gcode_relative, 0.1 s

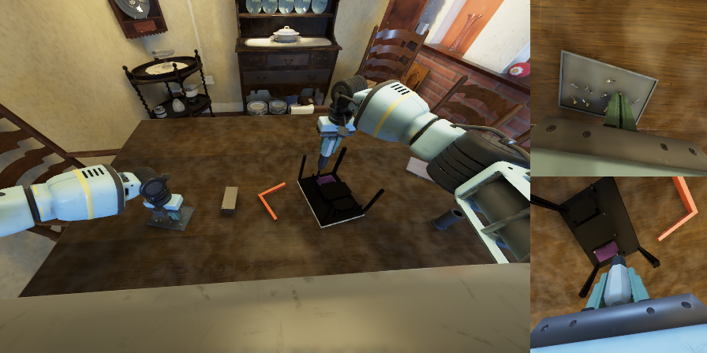R 620 -263 201, 0 1 -100, 0 100 1, 33. L 483 314 17, 0 0 -100, -17 -98 0, 2. Base. Camera 144 -5 630, 64 -4 -76, -6 -100 0

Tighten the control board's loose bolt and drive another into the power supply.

T1 G91 G1 X-0.4 Y0.4 Z-0.7 A0.0 B0.0 C0.0 S22.3
T2 G91 G1 X0.2 Y-0.1 Z7.5 A0.0 B0.0 C0.0 S0.0
